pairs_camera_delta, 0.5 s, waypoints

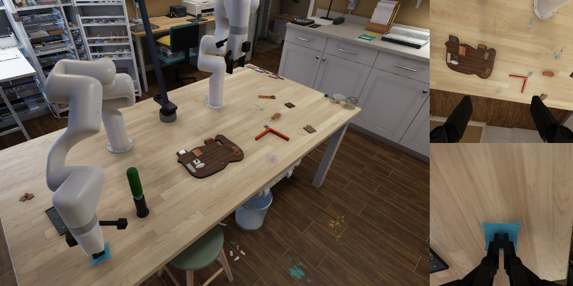R -374 339 788, -3 77 63, 44 58 -69, 7. L 93 -342 1112, -2 77 63, 60 -50 63, 89. Camera 826, 2 -78 -63

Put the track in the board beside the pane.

R: position x=+102 y=-26 z=-2 rotation rx=+0.6 ry=-1.4 rz=-1.0 grip=-7 | L: position x=+45 y=+12 z=+49 rotation rx=+1.0 ry=-36.1 rz=-29.1 grip=-30
